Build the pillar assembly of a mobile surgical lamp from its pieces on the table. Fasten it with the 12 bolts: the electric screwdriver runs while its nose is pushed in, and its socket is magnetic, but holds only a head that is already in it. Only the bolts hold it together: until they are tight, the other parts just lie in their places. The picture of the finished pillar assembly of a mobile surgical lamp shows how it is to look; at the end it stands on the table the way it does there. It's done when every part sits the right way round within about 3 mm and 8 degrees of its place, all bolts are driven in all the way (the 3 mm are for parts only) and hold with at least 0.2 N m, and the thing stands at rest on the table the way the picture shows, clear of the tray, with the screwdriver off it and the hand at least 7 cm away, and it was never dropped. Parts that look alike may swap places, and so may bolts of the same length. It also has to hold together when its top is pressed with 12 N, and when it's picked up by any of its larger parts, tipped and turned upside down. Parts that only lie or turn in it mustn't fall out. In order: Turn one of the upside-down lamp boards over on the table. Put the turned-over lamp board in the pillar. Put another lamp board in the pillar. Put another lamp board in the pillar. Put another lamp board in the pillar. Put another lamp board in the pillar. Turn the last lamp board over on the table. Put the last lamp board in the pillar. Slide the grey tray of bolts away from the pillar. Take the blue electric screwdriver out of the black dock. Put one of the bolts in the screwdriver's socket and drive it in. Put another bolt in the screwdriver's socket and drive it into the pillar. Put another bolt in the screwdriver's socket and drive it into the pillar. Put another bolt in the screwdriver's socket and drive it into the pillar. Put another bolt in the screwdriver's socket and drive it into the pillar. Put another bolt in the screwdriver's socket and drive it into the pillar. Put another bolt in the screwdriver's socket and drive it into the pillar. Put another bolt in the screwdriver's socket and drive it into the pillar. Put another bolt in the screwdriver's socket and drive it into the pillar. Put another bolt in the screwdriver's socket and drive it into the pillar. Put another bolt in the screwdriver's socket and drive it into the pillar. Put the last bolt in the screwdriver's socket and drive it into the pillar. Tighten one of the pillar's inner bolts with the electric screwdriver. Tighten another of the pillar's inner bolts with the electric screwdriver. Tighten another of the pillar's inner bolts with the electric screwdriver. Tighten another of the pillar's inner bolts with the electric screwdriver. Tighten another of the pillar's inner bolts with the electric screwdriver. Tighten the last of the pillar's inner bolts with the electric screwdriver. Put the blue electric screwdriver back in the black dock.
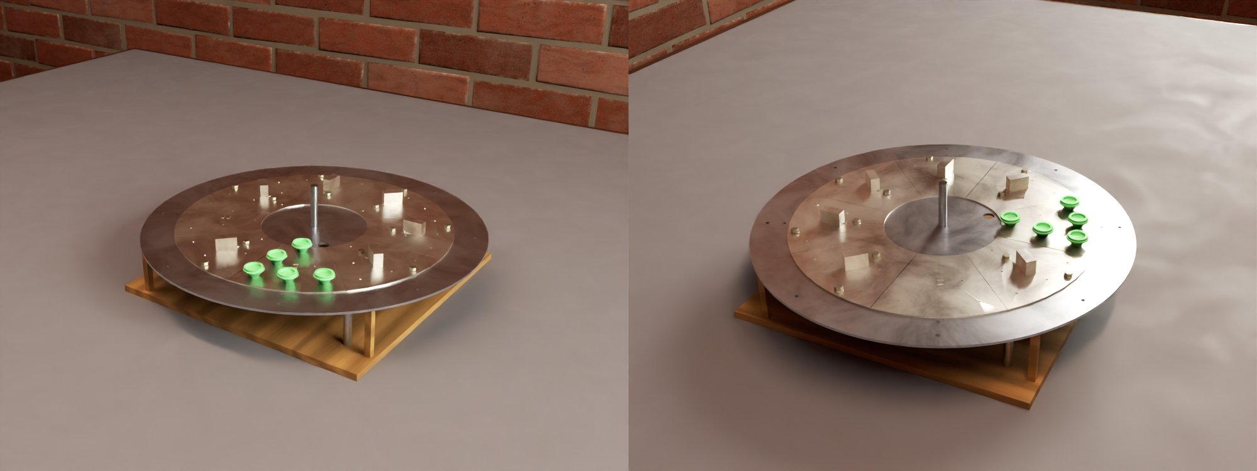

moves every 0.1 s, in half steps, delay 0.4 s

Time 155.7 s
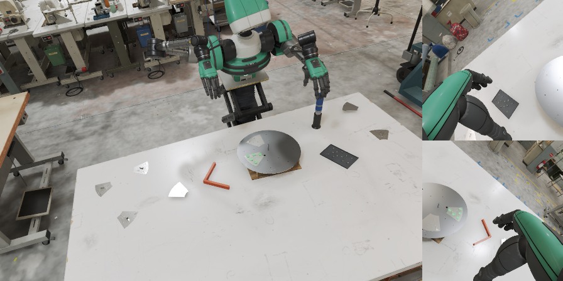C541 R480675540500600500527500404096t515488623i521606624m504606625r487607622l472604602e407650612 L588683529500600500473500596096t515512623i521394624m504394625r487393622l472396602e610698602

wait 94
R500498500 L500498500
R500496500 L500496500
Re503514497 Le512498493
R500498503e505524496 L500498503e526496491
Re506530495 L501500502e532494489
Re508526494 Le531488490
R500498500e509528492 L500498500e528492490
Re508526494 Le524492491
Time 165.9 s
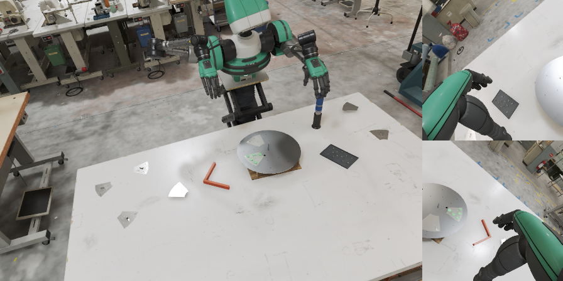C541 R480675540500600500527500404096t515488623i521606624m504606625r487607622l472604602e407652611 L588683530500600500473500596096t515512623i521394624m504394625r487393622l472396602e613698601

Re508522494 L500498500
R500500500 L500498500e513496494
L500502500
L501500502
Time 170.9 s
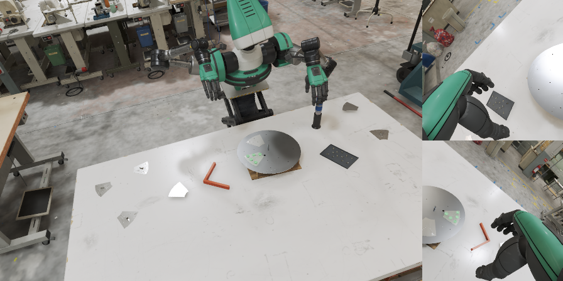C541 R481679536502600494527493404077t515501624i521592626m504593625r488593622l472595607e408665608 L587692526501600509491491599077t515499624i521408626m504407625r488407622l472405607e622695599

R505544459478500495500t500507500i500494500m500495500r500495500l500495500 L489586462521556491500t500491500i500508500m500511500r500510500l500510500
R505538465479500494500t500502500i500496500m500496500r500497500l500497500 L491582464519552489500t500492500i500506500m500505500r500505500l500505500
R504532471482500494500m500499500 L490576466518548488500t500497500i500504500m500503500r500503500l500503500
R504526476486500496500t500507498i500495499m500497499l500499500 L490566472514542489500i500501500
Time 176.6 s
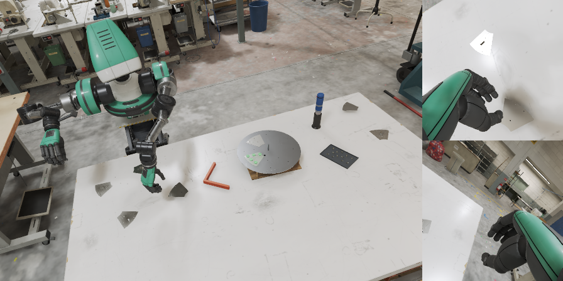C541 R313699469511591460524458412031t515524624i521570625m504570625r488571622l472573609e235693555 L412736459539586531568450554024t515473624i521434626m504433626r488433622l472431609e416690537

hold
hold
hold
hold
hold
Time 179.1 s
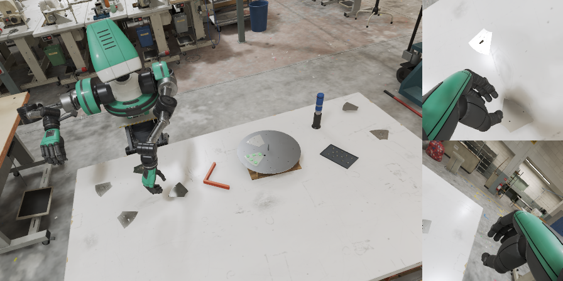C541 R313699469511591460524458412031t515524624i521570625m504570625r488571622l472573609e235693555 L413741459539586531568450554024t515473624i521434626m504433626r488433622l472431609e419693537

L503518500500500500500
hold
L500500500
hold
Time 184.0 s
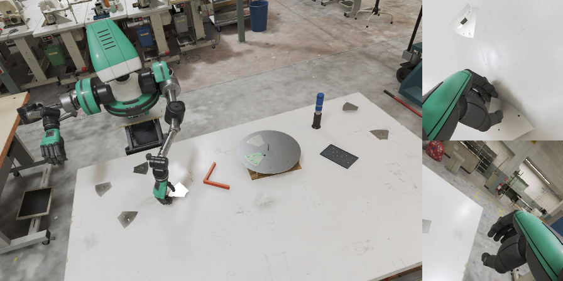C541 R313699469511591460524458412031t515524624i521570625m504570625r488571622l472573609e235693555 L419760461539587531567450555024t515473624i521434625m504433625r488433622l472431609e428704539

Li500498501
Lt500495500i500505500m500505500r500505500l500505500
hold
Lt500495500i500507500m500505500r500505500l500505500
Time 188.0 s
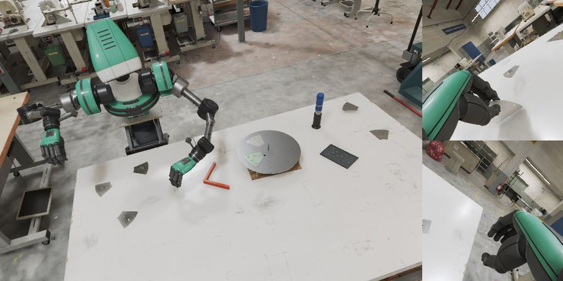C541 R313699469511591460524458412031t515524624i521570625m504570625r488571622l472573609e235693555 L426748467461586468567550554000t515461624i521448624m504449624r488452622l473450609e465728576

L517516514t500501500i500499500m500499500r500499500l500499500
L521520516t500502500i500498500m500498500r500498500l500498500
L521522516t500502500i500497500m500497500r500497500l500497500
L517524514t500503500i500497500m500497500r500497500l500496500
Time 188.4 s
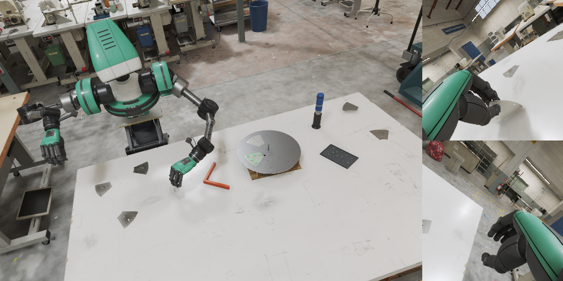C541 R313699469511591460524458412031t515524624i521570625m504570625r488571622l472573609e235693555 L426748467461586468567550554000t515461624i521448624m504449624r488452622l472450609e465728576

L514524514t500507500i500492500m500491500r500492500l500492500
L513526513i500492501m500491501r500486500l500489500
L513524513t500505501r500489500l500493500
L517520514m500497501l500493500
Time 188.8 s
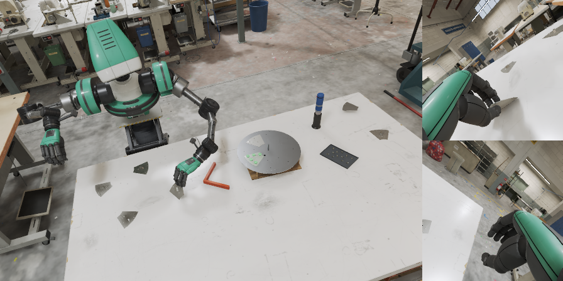C541 R313699469511591460524458412031t515524624i521570625m504570625r488571622l472573609e235693555 L431753471461586468567550554003t515464624i521445625m504446624r488449622l473447609e466730580

L521512516502500499500t500502500
L522506518505500493500i500499500
L518500516511500488500
L512496511517500480500e519466495
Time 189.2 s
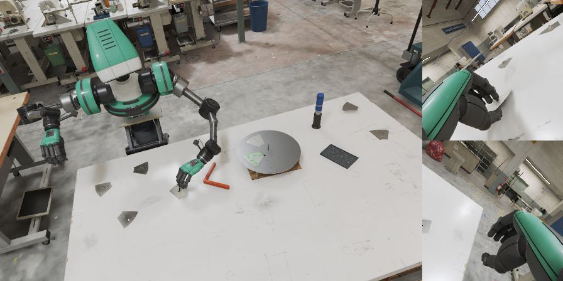C541 R313699469511591460524458412031t515524624i521570625m504570625r488571622l472573609e235693555 L434758473461586468567550554018t515470624i521437625m504437625r488436622l472438609e466732582

L507492505521500472500t500499500
L504484502523500471500
L501478502522500474500
L503472500519500476500
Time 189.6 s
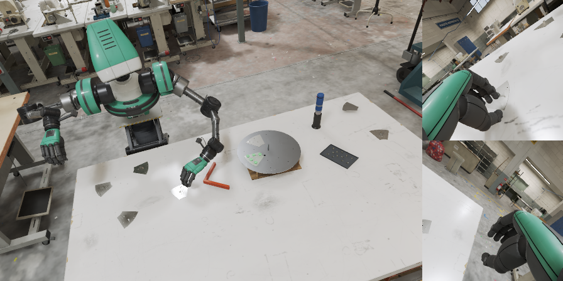C541 R313699469511591460524458412031t515524624i521570625m504570625r488571622l472573609e235693555 L438760477466590473570543557020t515472624i521436626m504436625r487436622l472434609e468730584

L502474499513500481500
L500484500
L498494501503500497500
hold
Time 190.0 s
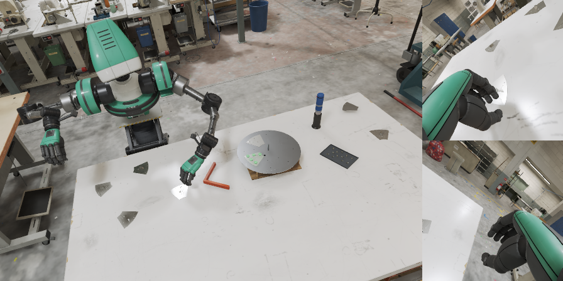C541 R313699469511591460524458412031t515524624i521570625m504570625r488571622l472573609e235693555 L440757478485598489576518562019t515471624i521436626m504436625r487436622l472434609e470722580

L500500500500500500500
hold
hold
hold
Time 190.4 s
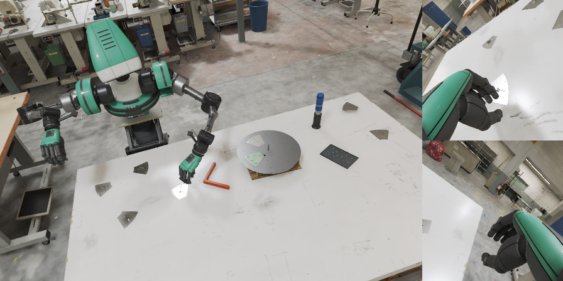C541 R313699469511591460524458412031t515524624i521570625m504570625r488571622l472573609e235693555 L440754478492599494577510563019t515471624i521436626m504436625r487436622l472434609e470719576

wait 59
Lt500504501i499494501m500503498r500501499
Lt500516503i498480503m501515486r501511493l501504498
Lt500531501i496467500m501518468r502521476l505520487
Lt500534498i495468497m501514459r502522457l507528468
Lt500525496i496479495m501504468r502512458l505519459
Li498491497r500502476l501505470
Lm501500494r500497491
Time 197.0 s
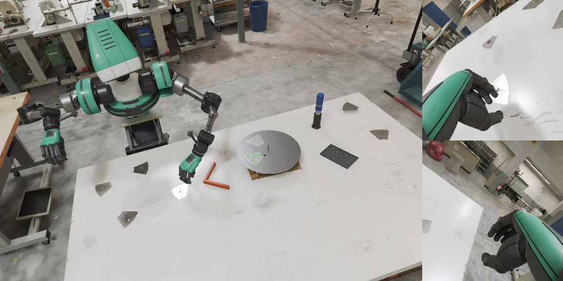C541 R313699469511591460524458412031t515524624i521570625m504570625r488571622l472573609e235693555 L440754478492599493577511563026t515477626i521427628m505443620r488440619l473435609e470719577

Lr500499496l500500496
Lr500499497l500500498
Lm500500499r500500498l500500498
Ll500500498
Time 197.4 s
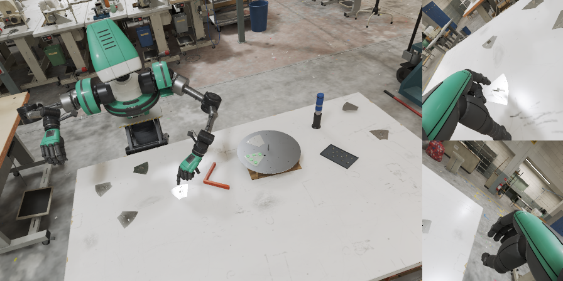C541 R313699469511591460524458412031t515524624i521570625m504570625r488571622l472573609e235693555 L440754478492599493577511563071t515512623i516395624m506456576r490461570l479461564e470719577

Ll500500498
hold
hold
hold
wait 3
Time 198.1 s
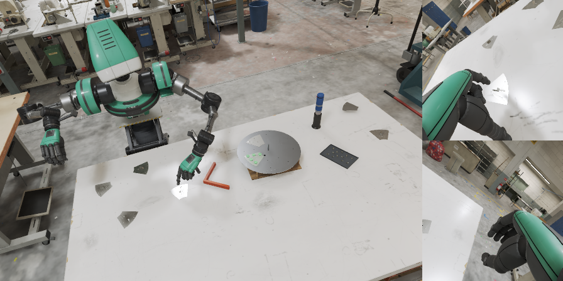C541 R313699469511591460524458412031t515524624i521570625m504570625r488571622l472573609e235693555 L440754478492599493577511563072t515512623i516394623m507456574r490460566l478461560e470719577

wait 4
L497498497500494500500t500496501i499511502
L491496492502482499500t500490502i499517502
L483496486503466497500t500489501i500516501
L477494478505452496500t500487500i500512500
L473492473505442496500t500490500i500512500
L470492473505436496500t500489500i500512500
L469490471507436496500t500488500i500512500
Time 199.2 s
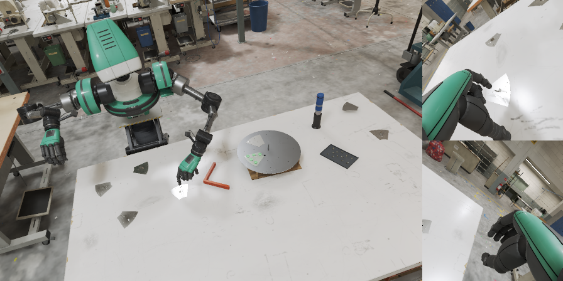C541 R313699469511591460524458412031t515524624i521570625m504570625r488571622l472573609e235693555 L438754476493600494568509572055t515503625i515411625m507456574r490460566l478461560e471719577

L470490470506440498500t500490500i500505500
L474498475505448496500t500490500i500505500
L482514484503464497500t500491500
L491518492502480499500t500499499i500506499r500500499l501500499
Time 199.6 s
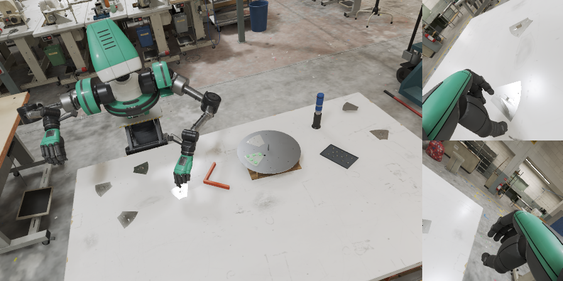C541 R313699469511591460524458412031t515524624i521570625m504570625r488571622l472573609e235693555 L433753471498600496536504593036t515491625i515424625m507456574r490460566l478461560e470718575

L496514498t501494498i501509498m500500497r500500497l501500497
hold
Li501505499m500500497r500500497l501500497
Lt500497500m500500497r500500497l501500497
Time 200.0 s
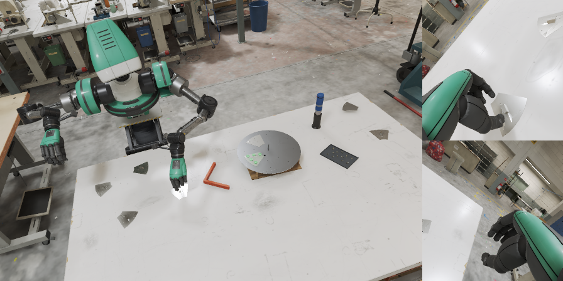C541 R313699469511591460524458412031t515524624i521570625m504570625r488571622l472573609e235692555 L429754467500600500504500600020t515479625i515430625m507457574r490460566l478461560e465719568

Lt499502502i499492502m500500502r500500502l500500502
Lm500501503r500500502l500500502
hold
Lm500500502r500500502l500500502
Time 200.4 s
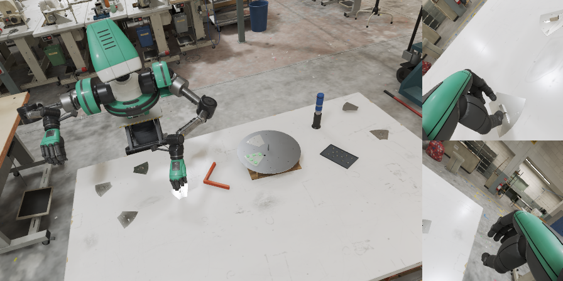C541 R313699469511591460524458412031t515524624i521570625m504570625r488571622l472573609e235693555 L428755467500600500502500600011t516474623i516439624m507456570r490460562l479461556e464719568

hold
hold
hold
hold
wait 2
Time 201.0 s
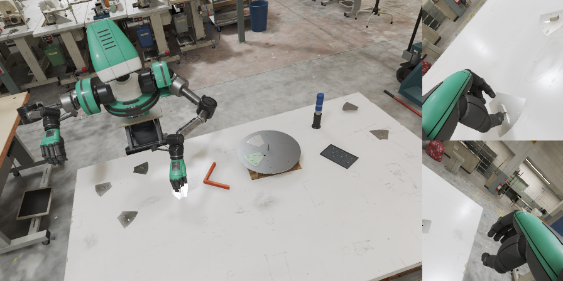C541 R313699469511591460524458412031t515524624i521570625m504570625r488571622l472573609e235693555 L428755467500600500502500600018t515477625i515430626m507457574r490460566l479461559e464719568

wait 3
L501512502e504498502
L505530503500498500500
L507536502
L503532500
L498520501
hold
hold
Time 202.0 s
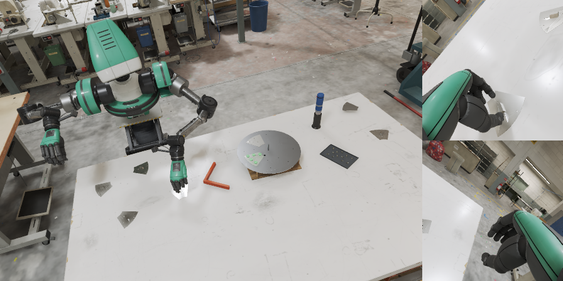C541 R313699469511591460524459412031t515524624i521570625m504570625r488571622l472573609e235693555 L429758467500600500501500600018t515477625i515430626m507457574r490460566l479461559e465720569

hold
hold
L500504500t501498500i500501500
Lt501494500i500506500
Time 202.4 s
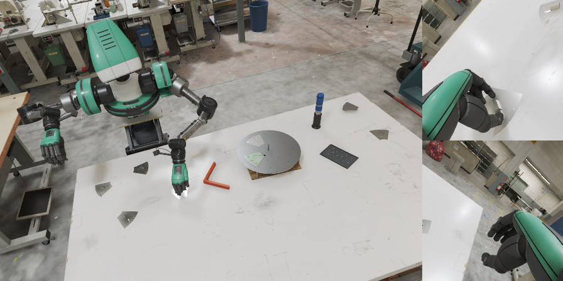C541 R313699469511591460524458412031t515524624i521570625m504570625r488571622l472573609e235693555 L429762467500600500501500600018t514476625i515430626m507457574r490460566l479461559e465721569

hold
Lt500493500i500506500
Lt500494500i500506500
Lt500493500i501506500
Lt500492499i501507500
Lt500492499i500502500
Lt501493498i501505498
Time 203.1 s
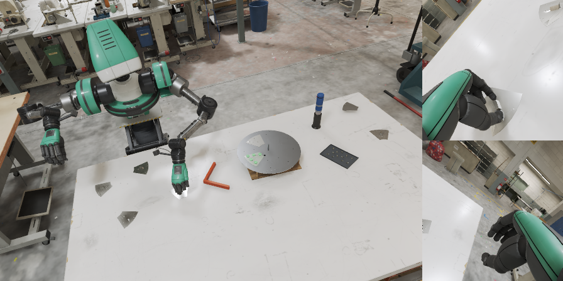C541 R313699469511591460524458412031t515524624i521570625m504570625r488571622l472573609e235693555 L429762467500600500501500600011t515473625i515435626m507457574r490460566l479461559e464721569

Lt501489497i501509497m500500498r500500498l500499498
Lt501485495i502514495m500500497r500500497l501500497
Lm500500497r500500497l501500497
Li502513496m500500497r500500497l501500497
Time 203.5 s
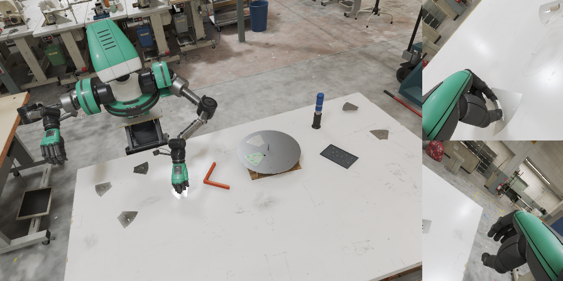C541 R313699469511591460524458412031t515524624i521570625m504570625r488571622l472573609e235693555 L429762467500600500501500600006t515469626i516440626m507457574r490460566l479461559e464721569

Lm500500497r500500497
Lm500500497r500500497l500500498
Lm500500497r500500497l500500498
Lm500500497l500500498
Lt502485496m500500497r499499498l500499498
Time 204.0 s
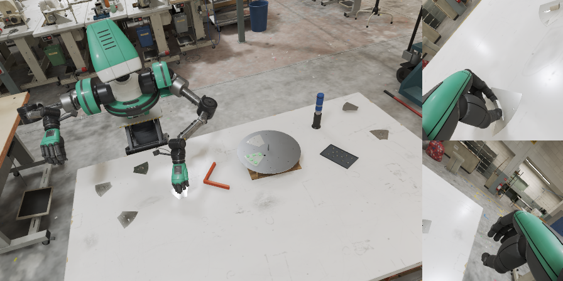C541 R313699469511591460524458412031t515524624i521570625m504570625r488571622l472573609e235693555 L429762467500600500501500600005t515469625i516441626m507457570r490460562l479461555e464721569

Lm500500497
Lm500499498r500499498l500499499
Lm500499498r500499499l500499499
Lr500499499
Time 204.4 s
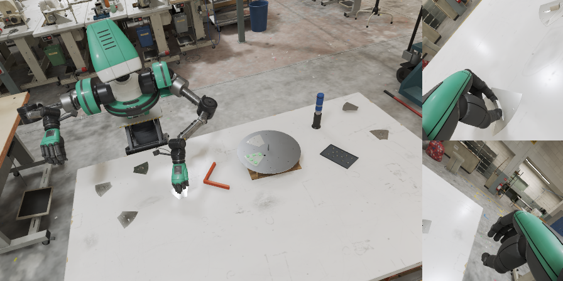C541 R313699469511591460524458412031t515524624i521570625m504570625r488571622l472573609e235693555 L429762467500600500501500600005t515469625i516441626m507456567r491460559l479461553e465721569

Lr500499499l500499499
Lr500499499
Lr500498499
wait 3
L500502500
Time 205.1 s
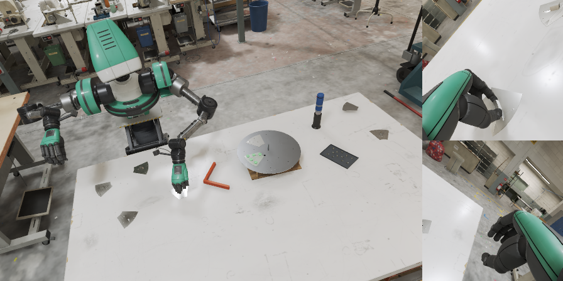C541 R313699469511591460524458412031t515524624i521570625m504570625r488571622l472573609e235693555 L429762467500600500501500600005t515469625i516441626m507455563r490457556l478458551e465721569

L502484499
L503460500500498500500
L514430507500494500500t501486496
L527416520500488500500
L543412527500482500500
L552420532500478500500
L569440539500474500500i502513495e533468537
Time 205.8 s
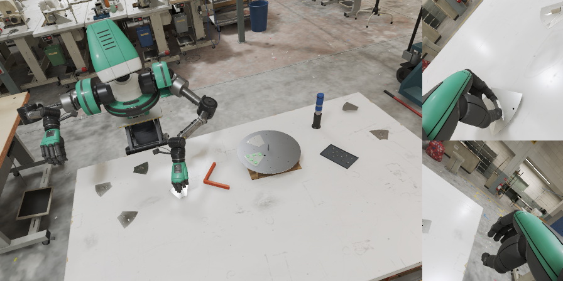C541 R313699468511591460524459412031t515524624i521570625m504570625r488571622l472573609e235693555 L430758467500600500501500600005t515468625i516441626m507455563r490457556l478458551e465720569

L582464549500472500500
L589484554503474500500
L590494553503474500500
L592498551500474500500
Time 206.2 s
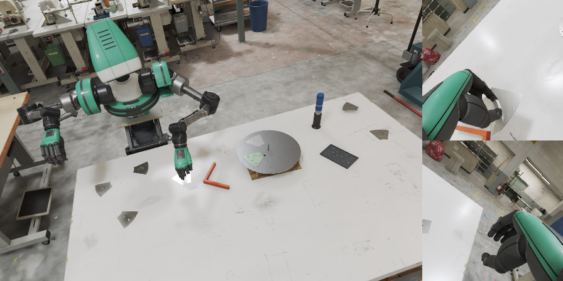C541 R313699469511591460524458412031t515524624i521570625m504570625r488571622l472573609e235693555 L438741472500600499489501599005t515468625i516441626m507455563r490457556l478458551e470714572

L590498553500474500500
L590502555502474499500
L591502554502474499500
L591502554500474500500
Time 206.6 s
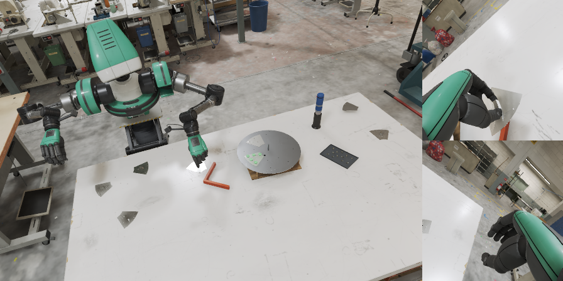C541 R313699469511591460524458412031t515524624i521570625m504570625r488571622l472573609e235693555 L456736483500600500469500595005t515468625i516441626m507455563r490457556l478458551e477710584

L590498555500474500500
L590498555502474499500
L590498555502474499500
L588502557500472500500
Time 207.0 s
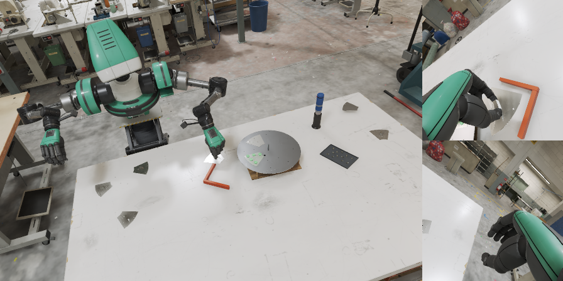C541 R313699469511591460524458412031t515524624i521570625m504570625r488571622l472573609e235693555 L476736494501600499451501587005t515468625i516441626m507455563r490457556l478458551e482706598

L588504557500470500500
L582512552500470500500
L571520545502470499500
L545530530502478499500
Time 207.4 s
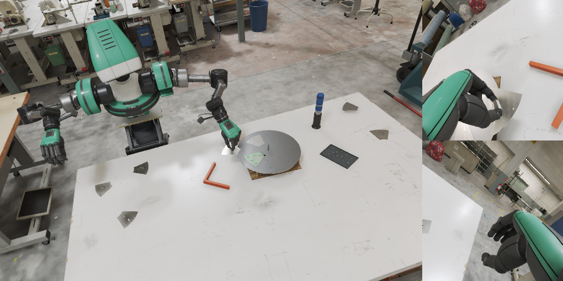C541 R313699469511591460524458412031t515524624i521570625m504570625r488571622l472573609e235693555 L495736506501600500435501576005t515468625i516441626m507455563r490457556l478458551e483700610

L520534512
L505524503
hold
hold
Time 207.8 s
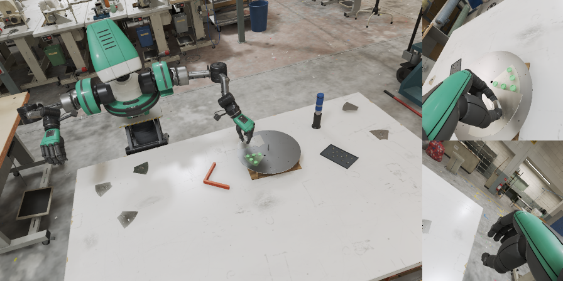C541 R313699469511591460524458412031t515524624i521570625m504570625r488571622l472573609e235693555 L514739518501600500418501558005t515468625i516441626m507455563r490457556l478458551e483696618

hold
Lt502486496
hold
hold
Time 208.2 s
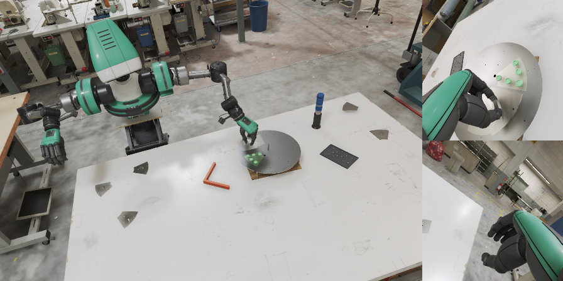C541 R313699469511591460524458412031t515524624i521570625m504570625r488571622l472573609e235693555 L516744519501600500417500556005t515468625i516441626m507455563r490457556l478458551e483696618

hold
hold
hold
hold
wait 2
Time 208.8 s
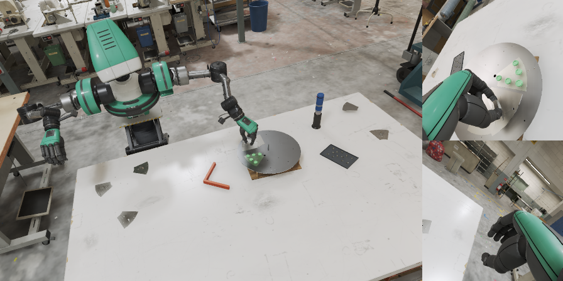C541 R313699469511591460524458412031t515524624i521570625m504570625r488571622l472573609e235693555 L516744519501600500417500556005t515468625i516441626m507455563r490457556l478458551e483696618

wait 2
L500500500
L497508497500498500500
L494518492500496500500
L494522492500496500500
L493520495
L495516497500498500500
L499512498
L500508500
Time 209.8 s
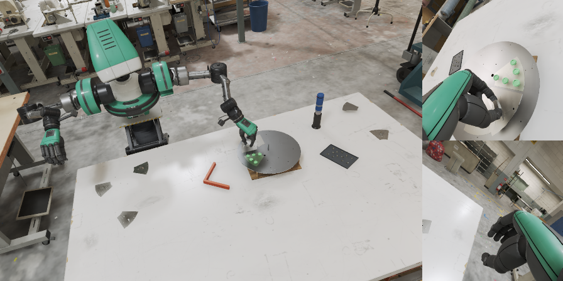C541 R313699469511591460524458412031t515524624i521570625m504570625r488571622l472573609e235693555 L515746518501600500416500555005t515468625i516441626m507455563r490457556l478458551e483697617

hold
hold
Lt502487496
hold
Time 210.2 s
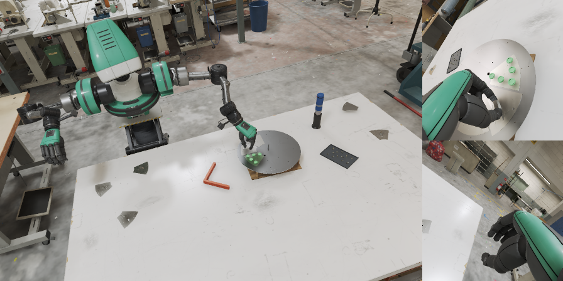C541 R313699469511591460524458412031t515524624i521570625m504570625r488571622l472573609e235693555 L514749517501600500416500554005t515468625i516441626m507455563r490457556l478458551e483698616

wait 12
L502500499
L503500500
L504498499
L504498499499502498500
L504498499
L506498501
hold
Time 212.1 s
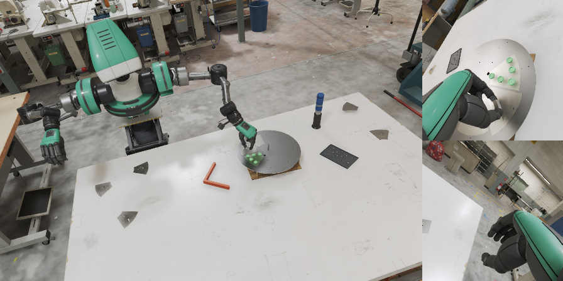C541 R313699469511591460524458412031t515524624i521570625m504570625r488571622l472573609e235693555 L514749517501600500416500554005t515468625i516441626m507455563r490457556l478458551e483699616

L502500499
hold
Lt501487496
hold
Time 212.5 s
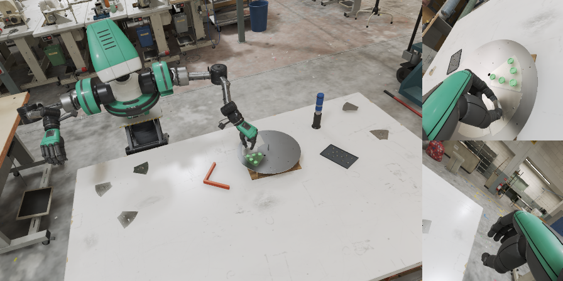C541 R313699469511591460524458412031t515524624i521570625m504570625r488571622l472573609e235693555 L515749517501600500416501555005t515468625i516441626m507455563r490457556l478458551e483698616

hold
hold
hold
hold
